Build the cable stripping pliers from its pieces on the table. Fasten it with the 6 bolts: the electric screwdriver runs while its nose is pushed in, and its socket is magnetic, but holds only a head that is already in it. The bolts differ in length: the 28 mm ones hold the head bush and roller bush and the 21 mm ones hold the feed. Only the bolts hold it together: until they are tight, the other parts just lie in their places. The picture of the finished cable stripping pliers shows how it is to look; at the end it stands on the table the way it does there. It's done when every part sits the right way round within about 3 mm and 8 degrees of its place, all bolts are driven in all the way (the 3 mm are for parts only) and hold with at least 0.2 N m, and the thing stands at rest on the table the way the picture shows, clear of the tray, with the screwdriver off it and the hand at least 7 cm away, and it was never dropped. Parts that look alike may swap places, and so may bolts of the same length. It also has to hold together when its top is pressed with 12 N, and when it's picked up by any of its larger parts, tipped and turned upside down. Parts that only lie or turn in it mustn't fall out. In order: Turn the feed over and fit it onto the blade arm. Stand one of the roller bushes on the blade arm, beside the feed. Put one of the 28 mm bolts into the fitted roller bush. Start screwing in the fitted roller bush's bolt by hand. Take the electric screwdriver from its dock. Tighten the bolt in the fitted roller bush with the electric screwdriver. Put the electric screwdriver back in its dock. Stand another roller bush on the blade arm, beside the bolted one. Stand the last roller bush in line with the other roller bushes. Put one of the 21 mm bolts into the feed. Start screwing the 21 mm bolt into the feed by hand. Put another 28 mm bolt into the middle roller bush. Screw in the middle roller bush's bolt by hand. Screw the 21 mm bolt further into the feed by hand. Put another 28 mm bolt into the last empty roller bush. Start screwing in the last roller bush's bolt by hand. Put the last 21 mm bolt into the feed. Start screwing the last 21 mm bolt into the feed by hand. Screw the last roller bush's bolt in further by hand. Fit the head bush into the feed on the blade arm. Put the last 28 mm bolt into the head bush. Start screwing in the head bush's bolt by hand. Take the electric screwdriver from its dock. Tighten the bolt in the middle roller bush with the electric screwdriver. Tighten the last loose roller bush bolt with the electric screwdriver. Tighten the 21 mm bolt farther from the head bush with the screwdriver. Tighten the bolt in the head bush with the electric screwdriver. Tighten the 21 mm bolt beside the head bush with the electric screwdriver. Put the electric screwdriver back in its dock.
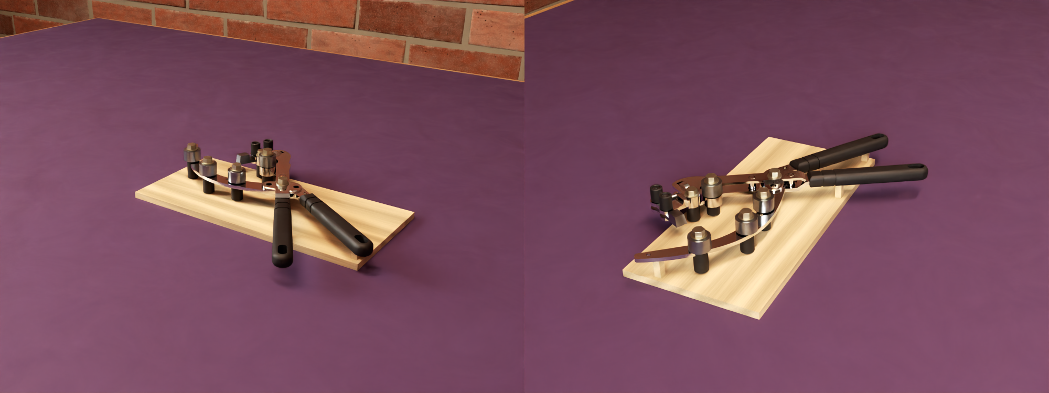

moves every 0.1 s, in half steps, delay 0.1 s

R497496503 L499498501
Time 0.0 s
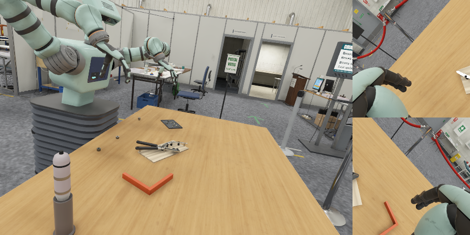C518 R450531424499600501598501478081t513490603i518589604m503589605e355471421 L492542518499600499402499521080t513510603i518411604m503410605e478502597

hold
hold
L497496503
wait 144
B500497500
B499488500
R497498497 B499478500
B498468500
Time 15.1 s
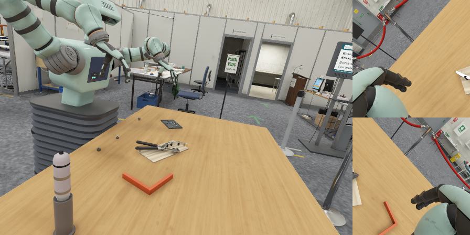C518 R450530423499600500598501478081t513490603i518589604m503589605e354471416 L491542516499600499402499521080t513510603i518411604m503410605e477502592

B497459500
B497451500
B497445499
B496439499
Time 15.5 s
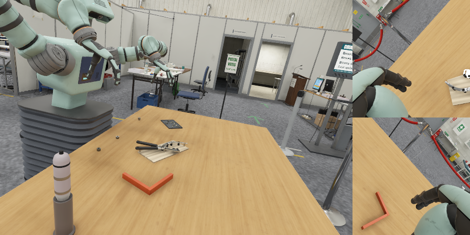C518 R444530402499600501598501478081t513490603i518589604m503589605e348471396 L486542496499600499402499521080t513510603i518411604m503410605e471502572

B496436500
B496435500
B496435500
B496436500
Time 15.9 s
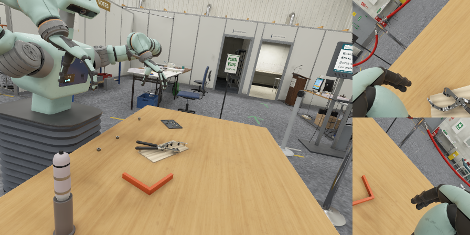C518 R436531374499600501598501478081t513490603i518589604m503589605e340471368 L478542468499600499402499521080t513510603i518411604m503410605e464502544

B496439500
B497445499
B497452499
B497459500
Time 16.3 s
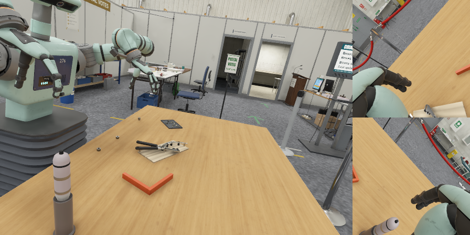C518 R429531349499600501598501478081t513490603i518589604m503589605e334471344 L471542442499600500402499521080t513510603i518411604m503410605e457502520

B498468500
B499478500
B499488500
hold
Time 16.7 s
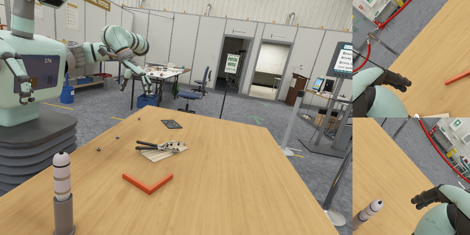C518 R426531336499600501598501478081t513490603i518589604m503589605e331471334 L467542430499600500402499521080t513510603i518411604m503410605e454502510

hold
hold
hold
hold
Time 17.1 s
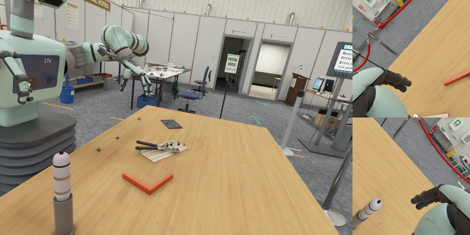C518 R426530337499600501598501478081t513490603i518589604m503589605e331471334 L468542431499600499402499521080t513510603i518411604m503410605e454502510

hold
hold
hold
hold
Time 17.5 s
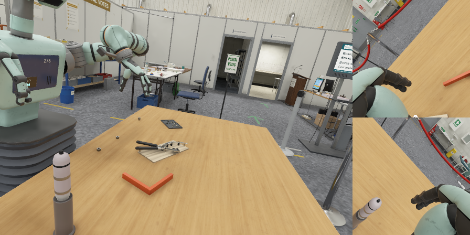C518 R426531337499600501598501478081t513490603i518589604m503589605e331471334 L467542430499600499402499521080t513510603i518411604m503410605e454502510

hold
hold
Rm500498500
Ri498500500m500483498
Ri496500500m500460486
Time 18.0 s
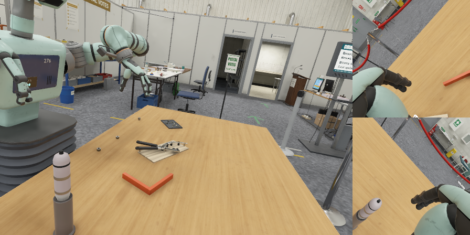C518 R426531337499600501598501478081t513490603i518589604m503588605e331471334 L468542430499600499402499521080t513510603i518411604m503410605e454502510

Ri496500500m501452466
Ri497500500m502466461
Rm502486471
Rm501497487
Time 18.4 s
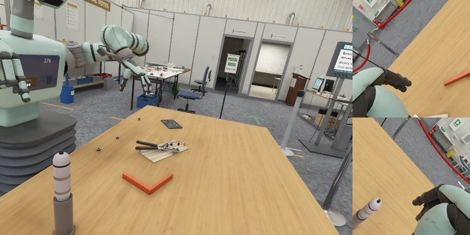C518 R426531337499600501598501478061t513490603i513589604m505537567e331471334 L468542430499600499402499521080t513510603i518411604m503410605e454502510

hold
hold
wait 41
R500498506499496501500
R508500512497488506500
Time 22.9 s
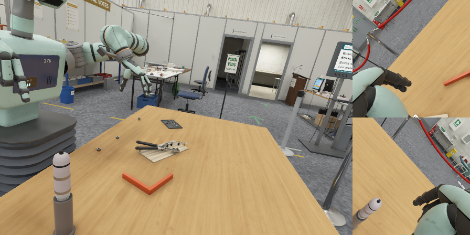C518 R426531337499600501598501478061t513489603i513589604m505537563e331471334 L468542430499600499402499521080t513510603i518411604m503410605e454502510

R516502518495478509500e537520460
R523504522492470512500e549534444
R526502524492464512500e557548436
R525496520495460509500e557568430
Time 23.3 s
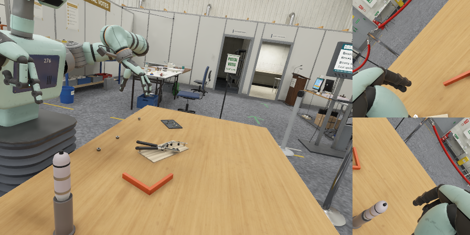C518 R430532341491599495600509497061t513489603i513589604m505537563e341478323 L468542430499600499402499521080t513510603i518411604m503410605e454502510

R521488506496462504500e554588427
R514484485499466499500e544610429
R503482456503472494500e527626438
R486486424505480491500e508634456
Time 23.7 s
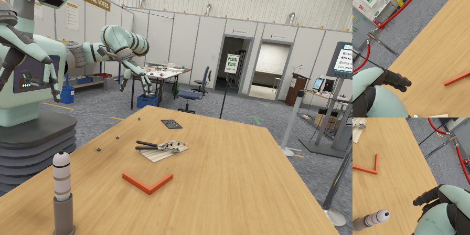C518 R435530341490599490597511522061t513489603i513589604m505537563e349495311 L468542430499600499402499521080t513510603i518411604m503410605e454501510

R465498394507490490500e485636472
R441514372507502493500
R420530363504510496500
R403546369504516498500e450604516
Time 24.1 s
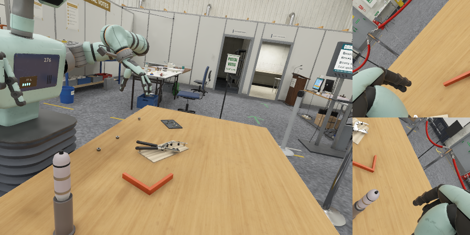C518 R426531314500600497596501529061t513489603i513589604m505537563e343533305 L468542430499600499402499521080t513510603i518411604m503410605e454501510

R395550386503518500500
R399548409502518504500e453564524
R416540435500514506500
R443526464499510504500
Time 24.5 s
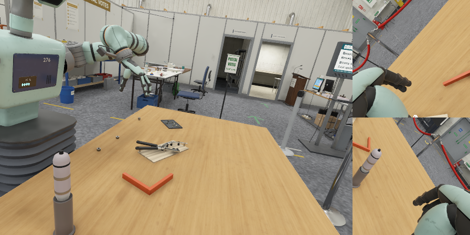C518 R404543290501600501599499516061t513489603i513589604m505537563e332549310 L467542430499600499402499521080t513510603i518411604m503410605e454502510

R474508487
hold
hold
hold
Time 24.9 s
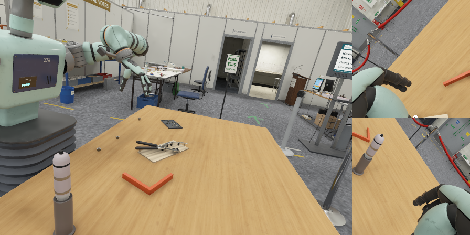C518 R398546286500600501599500513061t513489603i513589604m505537563e330550311 L467542430499600499402499521080t513510603i518411604m503410605e454502510

hold
R497496503
hold
hold
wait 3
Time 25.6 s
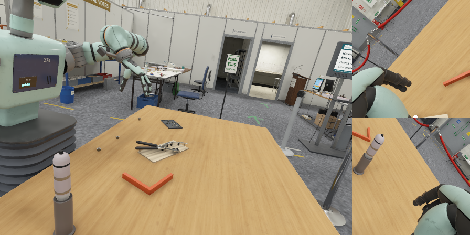C518 R399546286499600500599501513061t513489603i513589604m505537563e330550311 L468542430499600499402499521080t513510603i518411604m503410605e454502510

Rt500502501i500498501
R497500503t500507501i500493501
R497508503t500511501i500489501e507512501
R500530503501498501500t500512501i500488501
R502556504501494501500i500492499
R499576504503492500500t500506499i500491499e512564525
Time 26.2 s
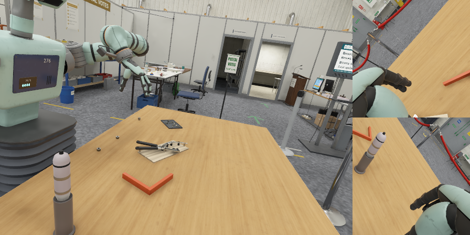C518 R399551286498600501599501514043t513501606i513576606m505537563e331556313 L467542430499600499402499521080t513510603i518411604m503410605e454502510

R499590504503492500500t500504498i500491499
R496596504501492501500t500507499i500495500
R493598505501492501500t500501500i500497500e519568542
R497598503501490501500t501513499i501486498m500500498
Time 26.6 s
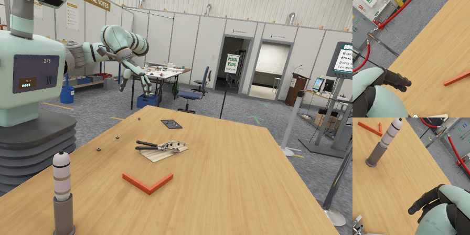C518 R398573287498600503598501521032t513508604i513567605m505537563e334572321 L468542430499600499402499521080t513510603i518411604m503410605e454502510

R499594501501492501500t501525496i502473494m500500497e531558540
R497588500501492501500t503536489i504466487
R500578500501492501500t499495501i499511502m500500501
R499550501e525526523
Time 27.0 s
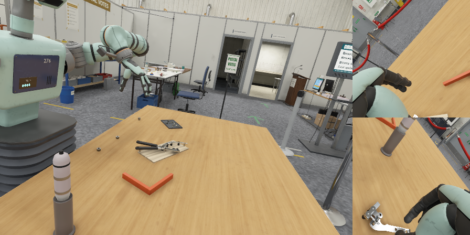C518 R398594287497600505596501527000t514532600i516540598m505537560e340583329 L468542430499600499402499521080t513510603i518411604m503410605e454502510

R497522503500498500500
R500506503
Rt500497500
hold
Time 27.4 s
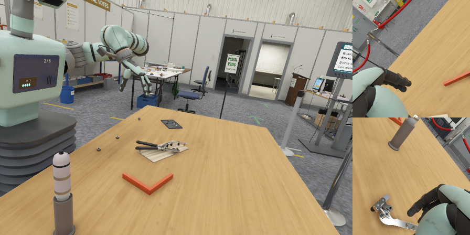C518 R399600287497600505596501529025t512513605i513565605m505537562e342584331 L467542430499600499402499521080t513510603i518411604m503410605e454502510

hold
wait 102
R500498506
R502500510500502500500
R506510520
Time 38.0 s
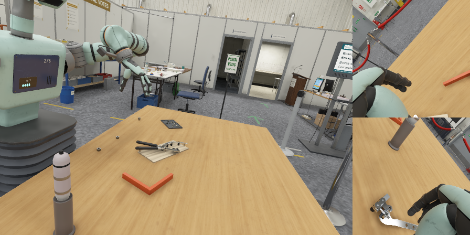C518 R399600287497600505596502529025t513513605i513565605m505537562e342585332 L467542430499600499402499521080t513510603i518411604m503410605e454502510

R513520533500502503500
R516524542500504503500
R516526539e517528538
R511524526500502500500
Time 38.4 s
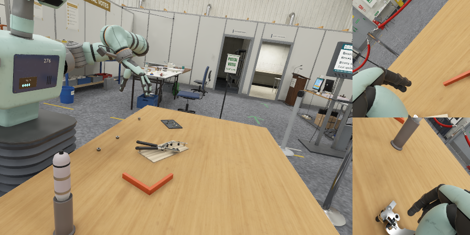C518 R402605294496600505596503526025t513513605i513565605m505537562e343590339 L468542430499600499402499521080t513510603i518411604m503410605e454502510

R503520514
R499518507
R499516504
R499510501
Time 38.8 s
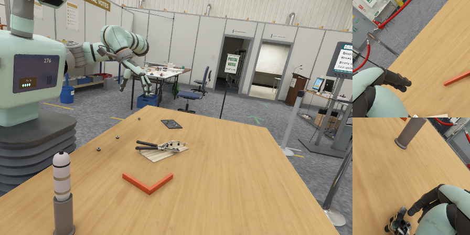C518 R403611297496600506597503526025t513513605i513565605m505537562e345593343 L468542430499600499402499521080t513510603i518411604m503410605e454502510

R499506501
R497502503
hold
hold
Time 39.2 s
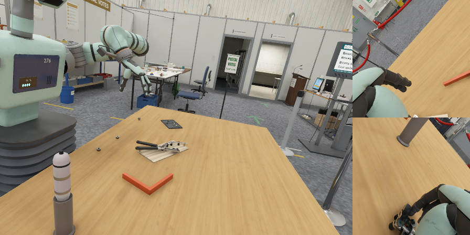C518 R403612297496600506597503526025t513513605i513565605m505537562e345593343 L468542430499600499402499521080t513510603i518411604m503410605e454502510

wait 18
Rt500505500i500497500
Rt500506500i500495500
Rt500506500i500495500
Rt500505500i500495500
Rt500505500i500495500
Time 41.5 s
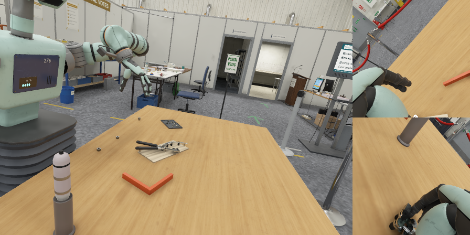C518 R403612297496600506597503526018t513519605i513561605m505537562e345593343 L468542430499600499402499521080t513510603i518411604m503410605e454502510

Rt500505500i500495500
Rt500505500i500495500
Rt500505500i500494500
Rt500503500i500499500
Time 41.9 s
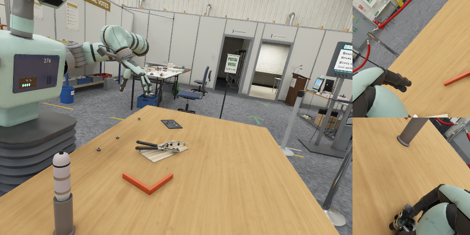C518 R403612297496600506597503526011t513523605i513557606m505537562e345593343 L468542430499600499402499521080t513510603i518411604m503410605e454502510

Rt500504499i500495499
Rt501508497i501492497m500500497
Ri501491497
Rt500508498i501491498
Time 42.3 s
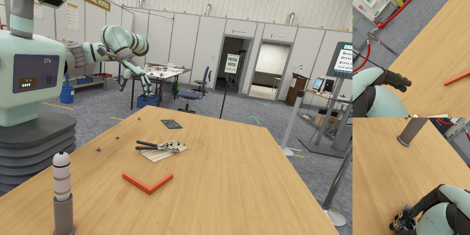C518 R403612297496600506597503526006t513527604i513554605m506537561e345593343 L468542430499600499402499521080t513510603i518411604m503410605e454502510

Rm500500497
hold
Rm500500497
Rt501507498m500500497
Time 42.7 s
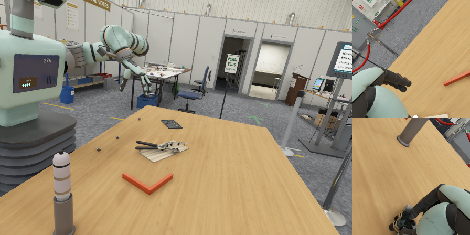C518 R403612297495600506597503526004t513528604i513552605m506537557e345593343 L467542430499600499402499521080t513510603i518411604m503410605e454502510

Ri501492498
Rm500500498
Rt501507498m500500498
hold
Rm500501498
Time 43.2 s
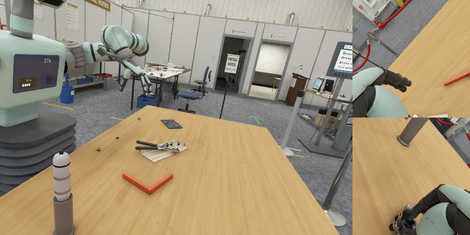C518 R403612297495600506597503526004t513528604i513552605m506537553e345593343 L468542430499600499402499521080t513510603i518411604m503410605e454502510

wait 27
Li499500500m500504500
Li498500500m500524497
Li496500500m501545480
Li496500500m501545466
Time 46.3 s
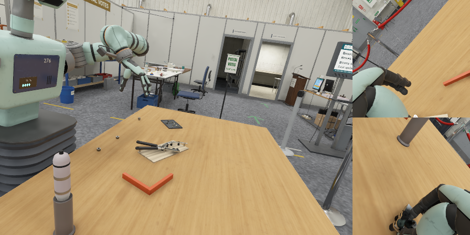C518 R403612297495600506597503526005t513528604i513552605m506538552e345593343 L468542430499600499402499521075t513510603i516411604m504435601e454502510

Lm501528462
Rt502507498 Lm500509477
Lm501503489
Lm501501496
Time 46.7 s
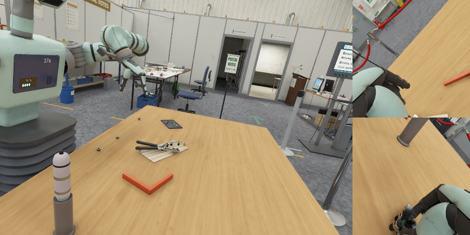C518 R403612297495600506597503526005t513528604i513552605m506538552e345593343 L467542430499600499402499521061t513510603i513412604m505462566e454502510

hold
Lm500500499
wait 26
Rt501507498
hold
hold
hold
hold
hold
Le504514498
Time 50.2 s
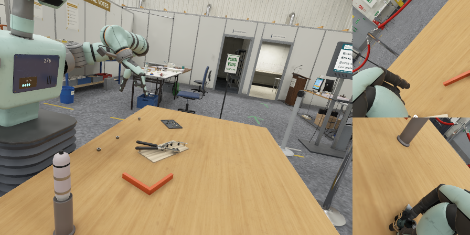C518 R403612297495600506597503526005t513528604i513552605m506538552e345593343 L468542430499600499402499521060t513511603i513412604m505463563e454502510

Le511542494
Ri501492497 Le517562488
Re507504501 Le514566485
Le511562483
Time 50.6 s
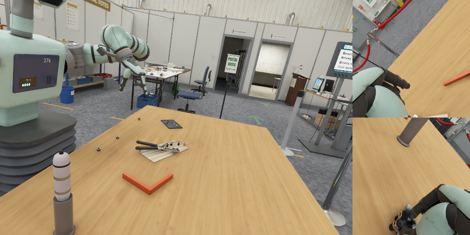C518 R402612297495600506597503526004t513528604i513552605m506538552e346594343 L467542430499600499402499522060t513511603i513412604m505463563e457513508

Ri501492498
Le503518494
hold
hold
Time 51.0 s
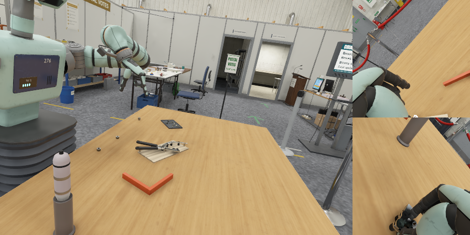C518 R403612297496600506597503526004t513528604i513552605m506538552e346593344 L467542430499600499402499521060t513511603i513412604m505463563e458517506

hold
hold
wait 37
Rt502506499
hold
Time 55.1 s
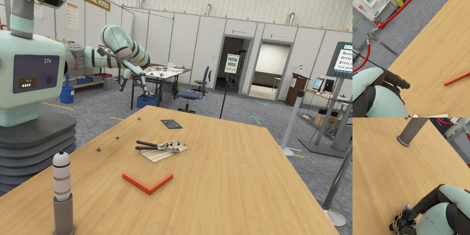C518 R403612297495600506597503526004t513528604i513552605m506538552e346594344 L468542430499600499402499521060t513511603i513412604m505463563e458517506

hold
hold
Rt501507498
hold
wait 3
